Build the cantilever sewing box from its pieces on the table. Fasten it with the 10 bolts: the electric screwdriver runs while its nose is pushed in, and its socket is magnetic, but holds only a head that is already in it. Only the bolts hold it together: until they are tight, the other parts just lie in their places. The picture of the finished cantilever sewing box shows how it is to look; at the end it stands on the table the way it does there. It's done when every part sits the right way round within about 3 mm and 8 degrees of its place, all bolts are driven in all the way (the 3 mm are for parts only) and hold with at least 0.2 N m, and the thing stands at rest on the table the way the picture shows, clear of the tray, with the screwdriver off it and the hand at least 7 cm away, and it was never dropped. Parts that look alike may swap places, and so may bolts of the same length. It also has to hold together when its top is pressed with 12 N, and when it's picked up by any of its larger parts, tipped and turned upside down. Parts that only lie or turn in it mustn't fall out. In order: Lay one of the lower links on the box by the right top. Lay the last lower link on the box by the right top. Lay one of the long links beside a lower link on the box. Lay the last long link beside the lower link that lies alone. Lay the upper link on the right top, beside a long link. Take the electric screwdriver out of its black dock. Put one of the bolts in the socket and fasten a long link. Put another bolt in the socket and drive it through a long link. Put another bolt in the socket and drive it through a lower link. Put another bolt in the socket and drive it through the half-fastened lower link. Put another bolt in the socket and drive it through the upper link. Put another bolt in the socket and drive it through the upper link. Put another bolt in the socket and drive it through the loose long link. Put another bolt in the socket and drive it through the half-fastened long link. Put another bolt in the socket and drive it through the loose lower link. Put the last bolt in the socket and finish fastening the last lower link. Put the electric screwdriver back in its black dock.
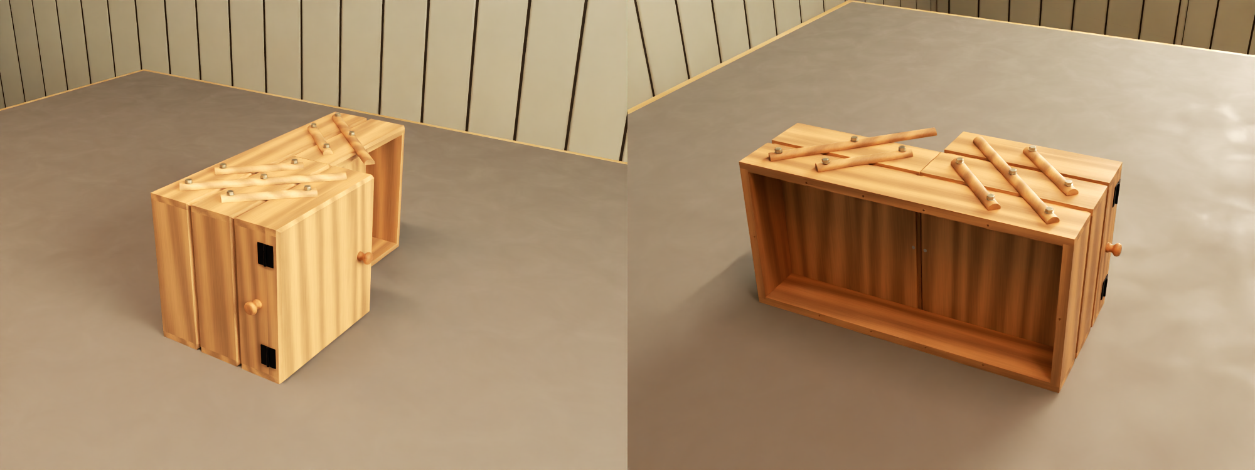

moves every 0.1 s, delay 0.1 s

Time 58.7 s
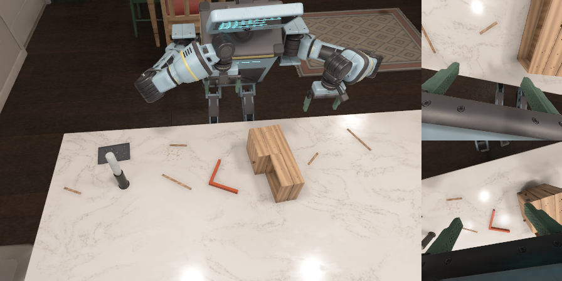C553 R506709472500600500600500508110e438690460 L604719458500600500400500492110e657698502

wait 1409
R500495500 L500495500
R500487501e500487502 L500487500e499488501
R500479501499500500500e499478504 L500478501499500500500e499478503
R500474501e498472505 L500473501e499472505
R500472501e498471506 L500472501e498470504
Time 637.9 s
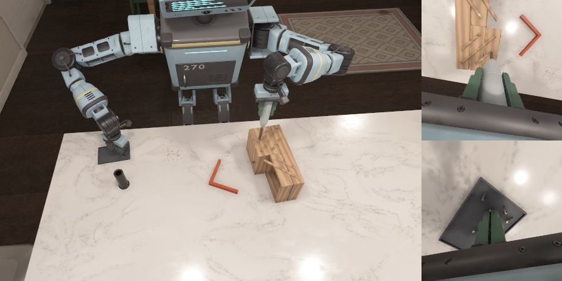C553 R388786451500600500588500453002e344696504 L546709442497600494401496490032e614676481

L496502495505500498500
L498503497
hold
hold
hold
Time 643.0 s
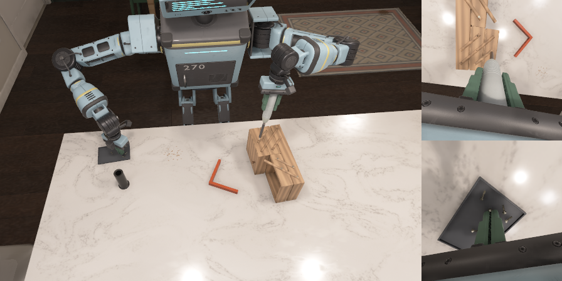C553 R388786451500600499588500453002e344696504 L549706446488598483401486491032e621674491

hold
hold
hold
hold
hold
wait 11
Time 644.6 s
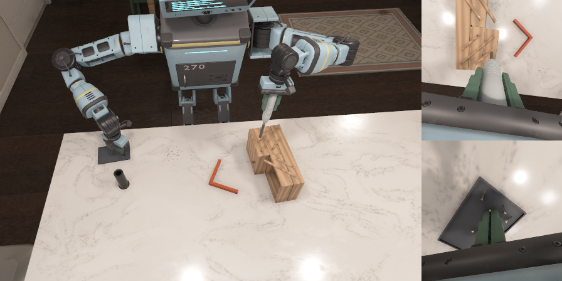C553 R388786451500600500588500453002e344696504 L549706446488598483401486491032e621674491

hold
hold
hold
hold
hold
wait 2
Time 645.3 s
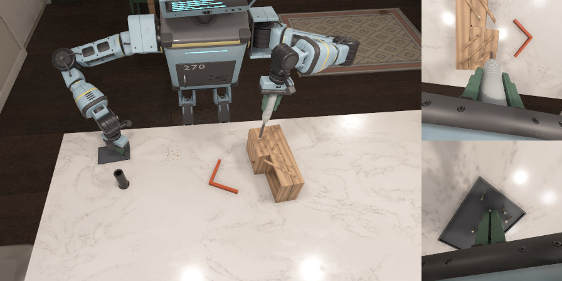C553 R388786451500600500588500453002e344696504 L549706446488598483401486491032e621674491

hold
hold
hold
hold
hold
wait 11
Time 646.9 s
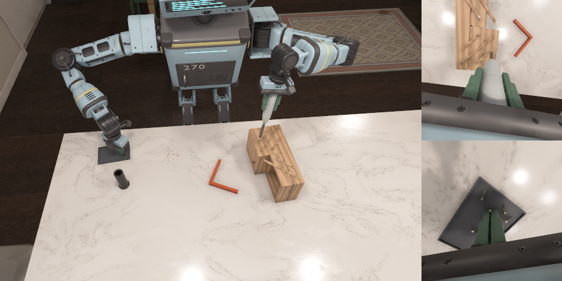C553 R388786451500600500588500453002e344696504 L549706446488598483401486491032e621674491

L499500500
L499502500
L499504500
L500505501
L500505501
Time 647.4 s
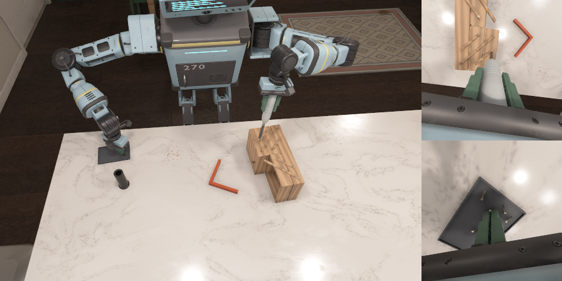C553 R388786451500600500588500453002e344696504 L549708446488598483401486491032e621674491

L500504500
L500502500
L500502500
L500501501
L501502501
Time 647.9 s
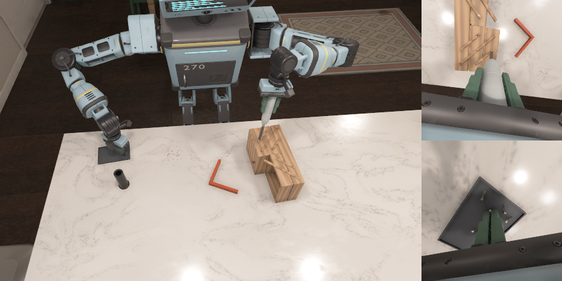C553 R388786451500600499588499453002e344696504 L549710446488598483401486491032e621675491

hold
L500502500502500499500
L498501497504500497500
L496502495505500496500
L494502494506500496500
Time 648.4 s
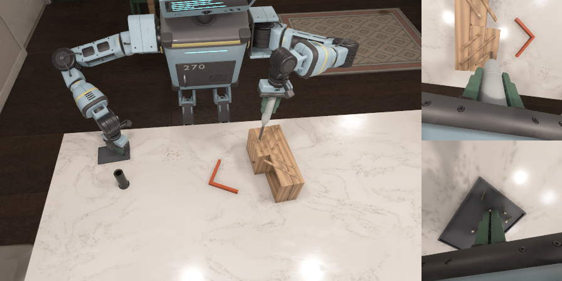C553 R388786451500600499588500453002e344696504 L549710445490598485401488491032e621675490

L494501493506500496500
L494501493506500496500
L494502493506500496500
L495502493506500497500
L496501494506500497500
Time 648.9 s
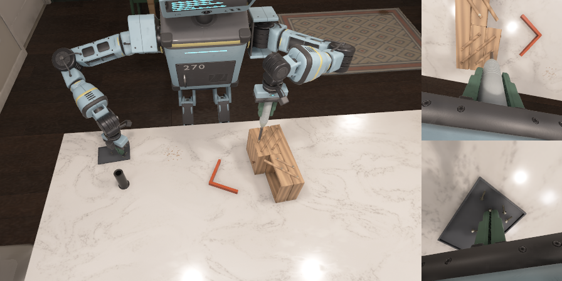C553 R388786451500600499588499453002e344696504 L546709442497600495401497490032e614673481

L497502496
L499503498502500499500
hold
L500503500
hold
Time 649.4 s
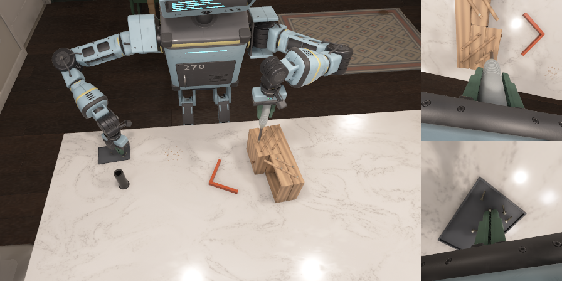C553 R388786451500600499588499453002e344696504 L545709440499600499401499490032e611673477

hold
hold
hold
hold
hold
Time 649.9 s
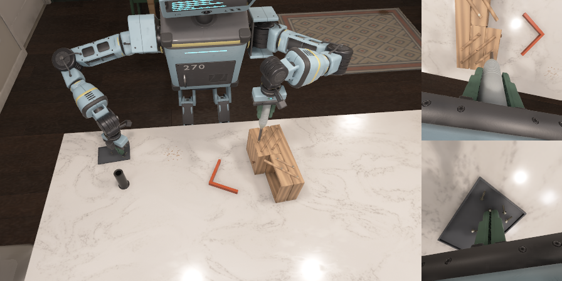C553 R388786451500600499588499453002e344696504 L545709440499600499401499489032e611673477

hold
hold
hold
hold
hold
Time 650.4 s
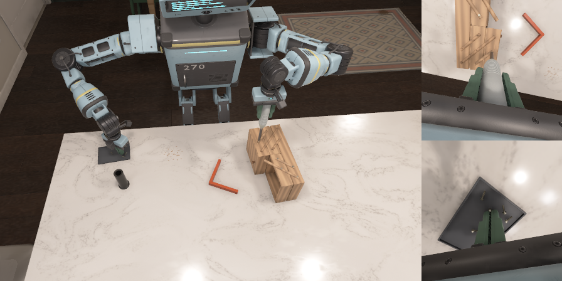C553 R388786451500600499588499453002e344696504 L545709440499600499401499490032e611673477

hold
hold
hold
hold
hold
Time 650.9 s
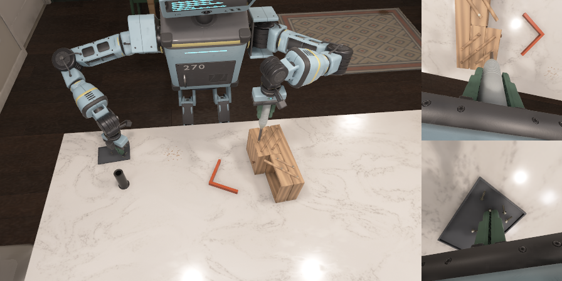C553 R388786451500600499588499453002e344696504 L545709440499600499401499489032e611673477

hold
hold
hold
hold
hold
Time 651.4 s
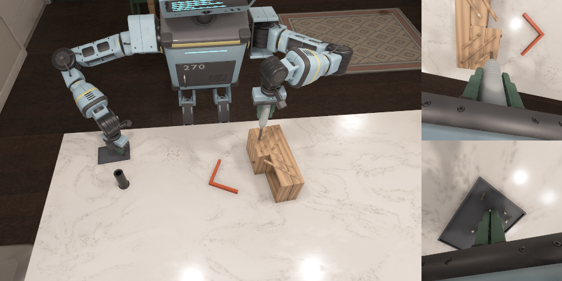C553 R388786451500600499588499453002e344696504 L545709440499600499401499490032e611673477

hold
hold
hold
hold
hold
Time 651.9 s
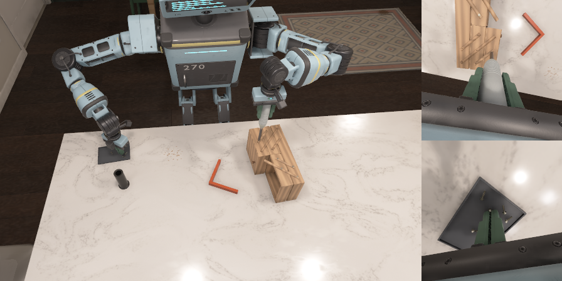C553 R388786451500600499588499453002e344696504 L545709440499600499401499489032e611673477

hold
hold
hold
hold
hold
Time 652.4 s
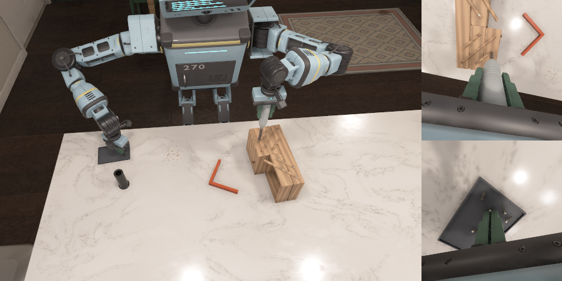C553 R388786451500600499588499453002e344696504 L545709440499600498401499490032e611673477

L500500501
L499498501500500500500
L500496502499500501500
L502495503498500502500
L505493506496500503500
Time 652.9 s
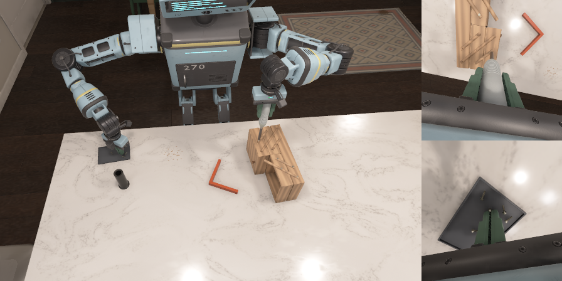C553 R388786451500600500588500453002e344696504 L545708440498600498401498489032e611672478

L507493508494500504500e515498518
L508495510492500505500
L508497511492501505500
L506498508494501504500
L504498505497500503500
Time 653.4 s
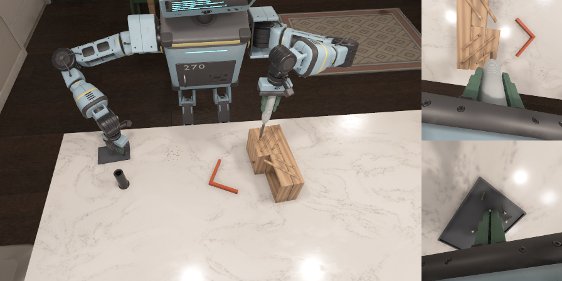C553 R388786451500600499588500453002e344696504 L549706445490598485401489491032e619673488

L502499502499500502500
L500499501
hold
hold
hold
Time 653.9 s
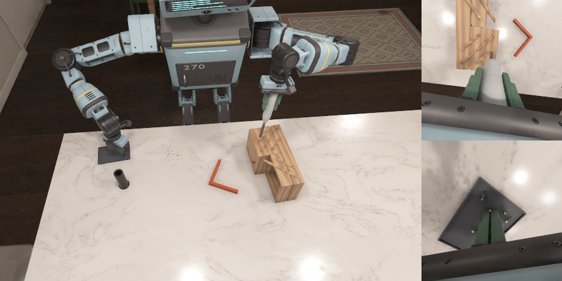C553 R388786451500600500588500453002e344696504 L550706446488598483401486491032e621674491

hold
hold
hold
hold
hold
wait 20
